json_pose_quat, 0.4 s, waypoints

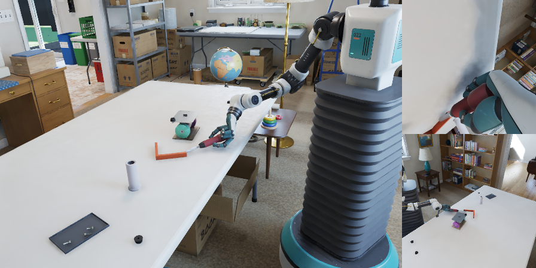R 495 -378 38, 93 -24 -26, 5 81 -59, 23, tips 16 31 123, 23 68 125, 7 70 125, -10 43 56, -22 42 51. Base. Camera 1284 648 682, -52 -74 -43, -81 59 -4
{"arm": {"position": [0.495, -0.378, 0.038], "rotation": [0.545, -0.157, 0.779, -0.266], "gripper": 0.023, "thumb": [0.016, 0.031, 0.123], "index": [0.023, 0.068, 0.125], "middle": [0.007, 0.070, 0.125], "ring": [-0.010, 0.043, 0.056], "little": [-0.022, 0.042, 0.051]}, "base": [0.000, 0.000, 0.000]}

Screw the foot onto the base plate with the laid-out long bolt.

{"arm": {"position": [0.505, -0.383, 0.038], "rotation": [0.545, -0.155, 0.780, -0.268], "gripper": 0.009, "thumb": [0.016, 0.047, 0.117], "index": [0.022, 0.059, 0.123], "middle": [0.006, 0.060, 0.121], "little": [-0.021, 0.041, 0.051]}}
